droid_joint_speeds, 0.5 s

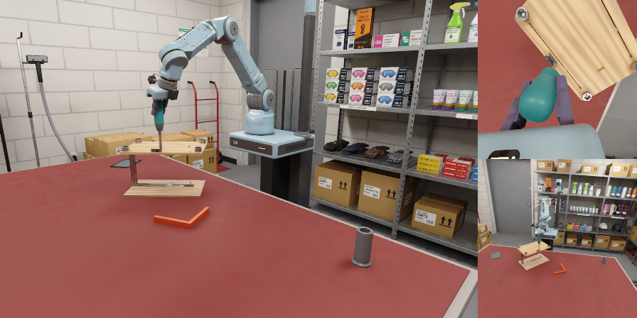R joints -10 39 5 81 -46 72 -104, 653 62 328, 11 -32 -94, -94 -33 0, 34. Torso joints 589. Base. Camera 1227 1086 450, -66 -70 -26, -73 68 1

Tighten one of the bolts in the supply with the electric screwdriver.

[0.00, 0.00, 0.00, 0.00, 0.00, 0.00, 0.00, 1.00, 0.000, 0.000, 0.000, 0.000]
